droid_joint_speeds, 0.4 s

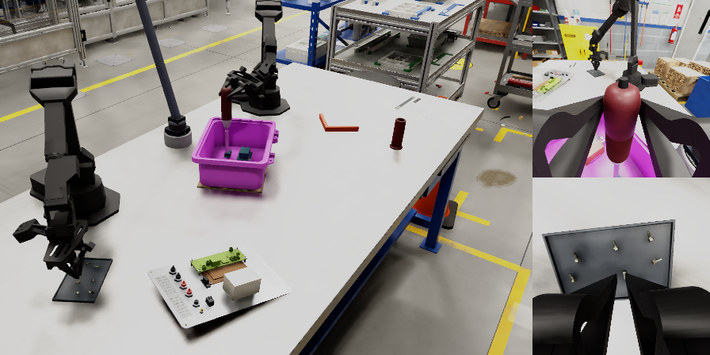R joints -42 6 122 2 52 107, 307 -685 30, 1 2 -100, 50 -87 -1, 10. L joints 54 4 111 94 45 69, 227 -8 241, -19 -95 -26, -98 19 1, 35. Camera 1162 -1195 852, -47 72 -52, 83 56 3

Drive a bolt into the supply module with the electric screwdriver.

[-0.02, 0.03, -0.02, -0.06, -0.02, 0.02, 0.86, 0.00, 0.00, 0.00, 0.00, 0.00, 0.00, 0.62]
